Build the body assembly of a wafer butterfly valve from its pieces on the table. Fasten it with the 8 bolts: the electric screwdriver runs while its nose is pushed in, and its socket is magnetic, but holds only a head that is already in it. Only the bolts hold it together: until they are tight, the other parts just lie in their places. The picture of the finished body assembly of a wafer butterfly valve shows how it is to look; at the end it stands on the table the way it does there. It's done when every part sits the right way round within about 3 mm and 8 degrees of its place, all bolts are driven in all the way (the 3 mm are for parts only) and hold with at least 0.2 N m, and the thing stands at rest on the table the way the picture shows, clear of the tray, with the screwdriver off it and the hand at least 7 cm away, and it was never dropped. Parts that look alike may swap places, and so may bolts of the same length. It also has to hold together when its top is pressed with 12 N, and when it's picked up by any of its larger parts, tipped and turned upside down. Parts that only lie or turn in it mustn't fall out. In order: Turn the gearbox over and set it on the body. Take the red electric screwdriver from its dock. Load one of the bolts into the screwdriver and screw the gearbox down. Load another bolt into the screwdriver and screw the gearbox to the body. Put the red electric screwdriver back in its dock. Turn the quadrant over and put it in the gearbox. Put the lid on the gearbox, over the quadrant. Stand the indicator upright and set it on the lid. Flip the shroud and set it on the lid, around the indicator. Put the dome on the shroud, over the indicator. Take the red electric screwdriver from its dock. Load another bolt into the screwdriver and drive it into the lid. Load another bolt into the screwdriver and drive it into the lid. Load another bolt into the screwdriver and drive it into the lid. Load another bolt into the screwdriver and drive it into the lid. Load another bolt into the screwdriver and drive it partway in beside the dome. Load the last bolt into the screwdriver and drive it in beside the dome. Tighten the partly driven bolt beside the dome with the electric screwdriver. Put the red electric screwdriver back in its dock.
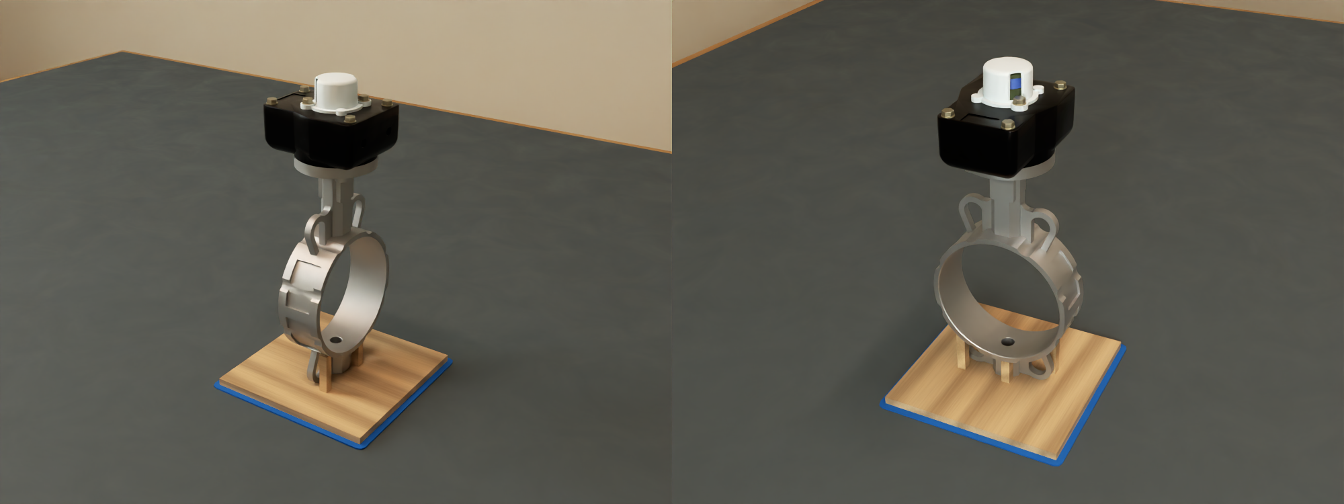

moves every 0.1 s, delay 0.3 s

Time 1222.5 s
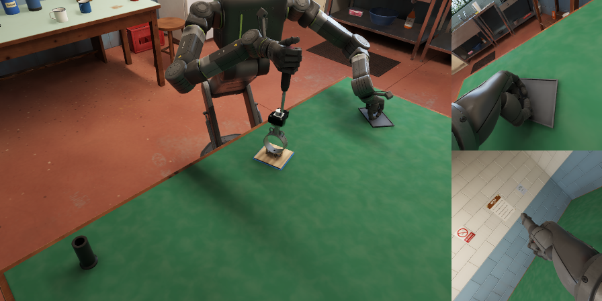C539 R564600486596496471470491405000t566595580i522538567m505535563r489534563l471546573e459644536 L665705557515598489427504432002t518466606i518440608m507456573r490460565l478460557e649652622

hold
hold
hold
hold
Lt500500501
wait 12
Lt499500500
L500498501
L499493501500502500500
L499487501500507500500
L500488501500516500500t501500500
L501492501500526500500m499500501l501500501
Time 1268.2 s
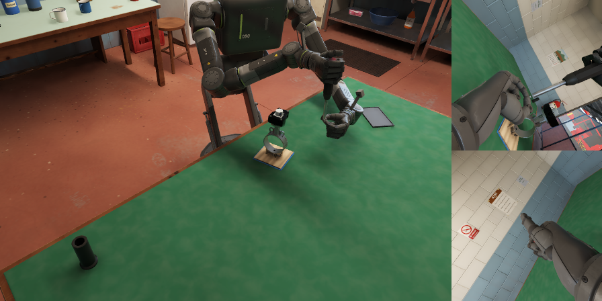C539 R599610493595489471471496405000t566595580i522538567m505535563r489534563l471546573e492653540 L587668497405477478478499598000t518460606i519447608m506456568r490459560l478460555e620675608

hold
hold
hold
hold
hold
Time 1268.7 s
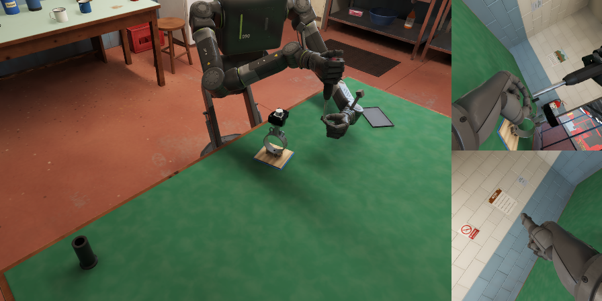C539 R599610493595489471471496405000t566595580i522538567m505535563r489534563l471546573e492653540 L587668497405477478478499598000t517460606i519447608m506456568r490459560l478460555e620675608

hold
hold
hold
Lt501498499
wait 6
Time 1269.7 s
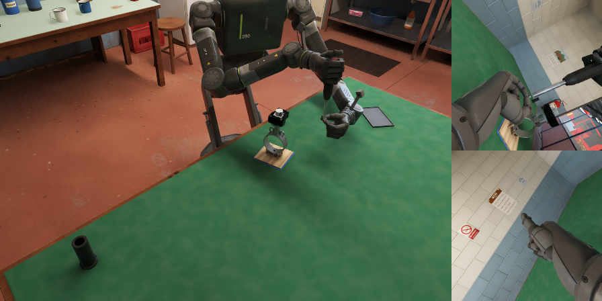C539 R599610493595489471471496405000t566595580i522538567m505535563r489534563l471546573e492653540 L587668497405477478478499598000t518460606i519447608m506456568r490459560l478460555e620675608

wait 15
R500499501
R500500501
R500500501
R499500501
R499500501
R499501501
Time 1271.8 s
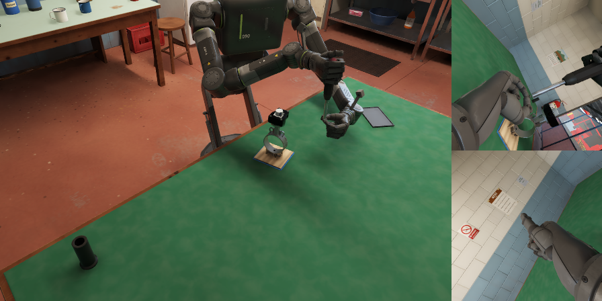C539 R599611493595489471471496405000t566595580i522538567m505535563r489534563l471546573e493653541 L587668497405477478478499598000t518460606i519447608m506456568r490459560l478460555e620675608

hold
hold
R498498501
hold
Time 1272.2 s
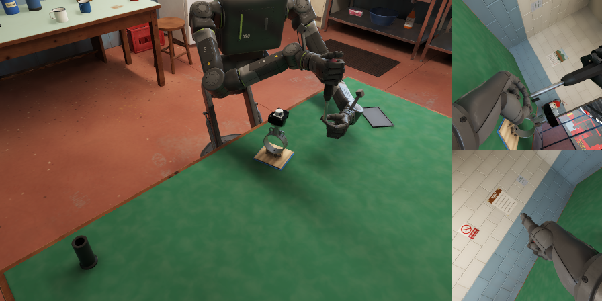C539 R599612493595489471471496405000t566595580i522538567m505535563r489534563l471546573e493653541 L587668497405477478478499598000t518460606i519447608m506456568r490459560l478460555e620675608

R498499500
hold
R499499500
hold
R500498502
R499498502e499498499
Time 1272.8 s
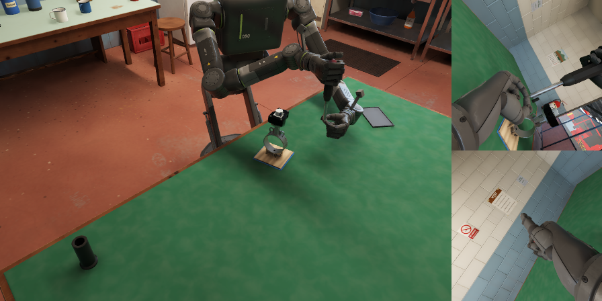C539 R599612493595489471471496405000t566595580i522538567m505535563r489534563l471546573e492654541 L587668497405477478478499598000t518460606i519447608m506456568r490459560l478460555e620675608

R499499502
R498500501
hold
hold
R499499501500500500500
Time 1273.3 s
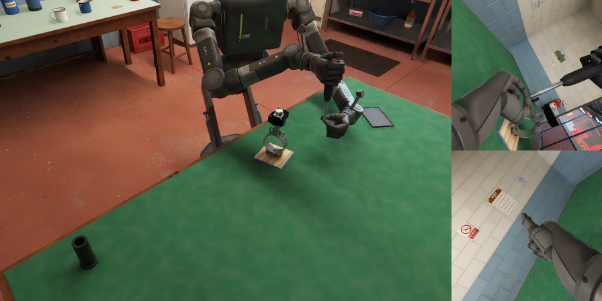C539 R599612493595489471470496405000t566595580i522538567m505535563r489534563l471546573e492653541 L587668497405477478478499598000t518460606i519447608m506456568r490459560l478460555e620675608

Li500501500
R499497501
R498495501
R498492501
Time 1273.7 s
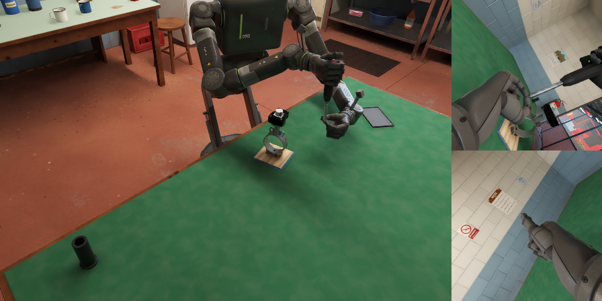C539 R599612493595489471471496405000t566595580i522538567m505535563r489534563l471546573e492654541 L587668497405477478478499598000t518460606i519447608m506456568r490459560l478460555e620675608

R498491501
R499493501
hold
hold
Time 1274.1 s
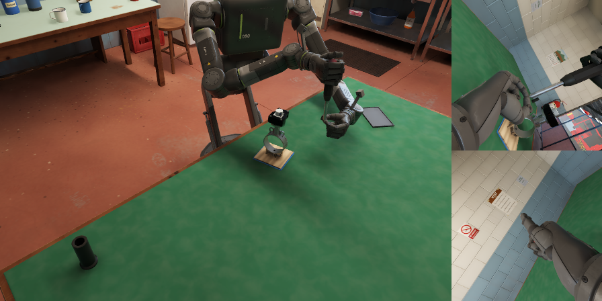C539 R599611493595489471470496405000t566595580i522538567m505535563r489534563l471546573e492653541 L587667497405477478478499598000t518460606i519447608m506456568r490459560l478460555e620675608

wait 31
Li500502499
hold
hold
hold
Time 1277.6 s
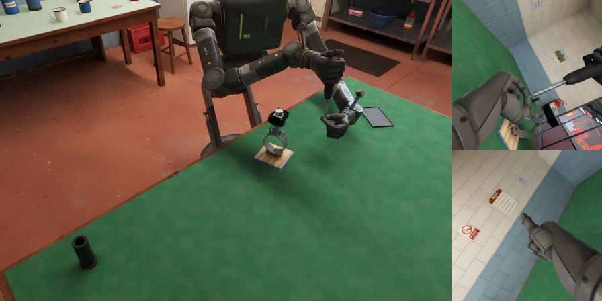C539 R599610493595489471471496405000t566595580i522538567m505535563r489534563l471546573e493653541 L587668497405477478478499598000t518460606i519447608m506456568r490459560l478460555e620675608

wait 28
R501499499500503502500
R503499497501506503500e509494499
R505499497501508504500
R506500497501509505500
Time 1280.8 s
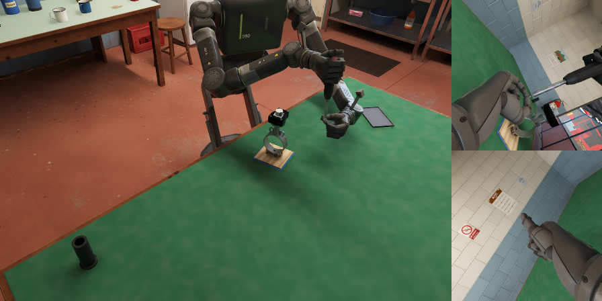C539 R599610493595489471471496405000t566595580i522538567m505535563r489534563l471546573e493653541 L587668497405477478478499598000t518460606i519447608m506456568r490459560l478460555e620675608

R505501497501508505500
R503500497501507504500
hold
R500498500501502501500
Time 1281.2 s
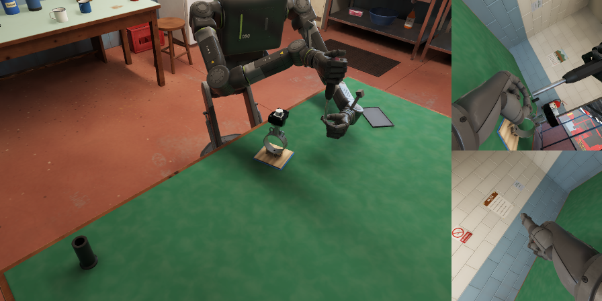C539 R601611491592493462461495408000t566595580i522538567m505535563r489534563l471546573e498651541 L587668497405477478478499598000t518460606i519447608m506456568r490459560l478460555e620675608

Rm500503496
hold
hold
hold
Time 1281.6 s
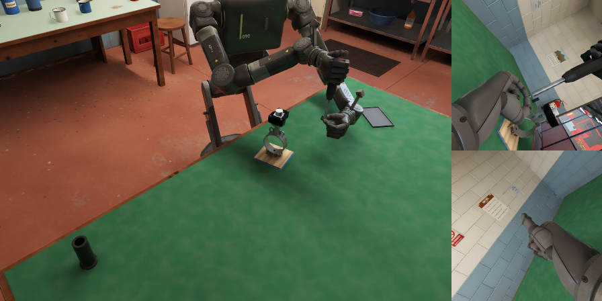C539 R602611490590497456456495411000t566595580i522538567m505535563r489534563l471546573e501649542 L587668497405477478478499598000t518460606i519447608m506456568r490459560l478460555e620675608

hold
hold
hold
hold
hold
R498498501
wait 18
R499499501
R499500501
R499501501
R499501501
R499501501
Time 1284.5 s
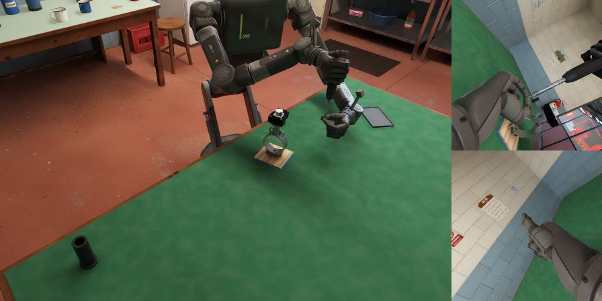C539 R602611490590497456455495411000t566595580i522538567m505535563r489534563l471546573e502649542 L587668497405477478478499598000t518460606i519447608m506456568r490459560l478460555e620675608

R498501501
R498500500
hold
hold
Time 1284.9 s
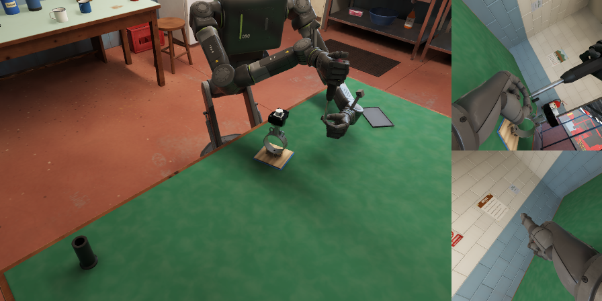C539 R603612490590497456455495411000t566595580i522538567m505535563r489534563l471546573e502650542 L587668497405477478478499598000t518460606i519447608m506456568r490459560l478460555e620675608

R499498501i500501496
hold
R499499502
hold
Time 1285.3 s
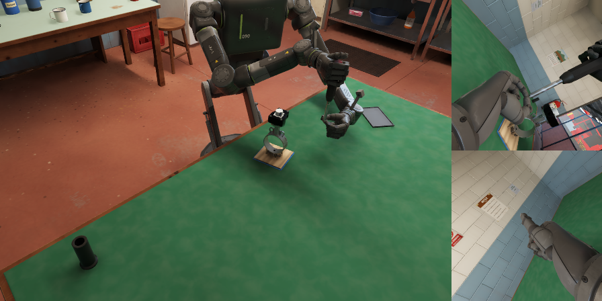C539 R602613489590497456455495411000t566595580i522538567m505535563r489534563l471546573e501650542 L587668497405477478478499598000t518460606i519447608m506456568r490459560l478460555e620675608

R498499502
R497498501
hold
R498499500
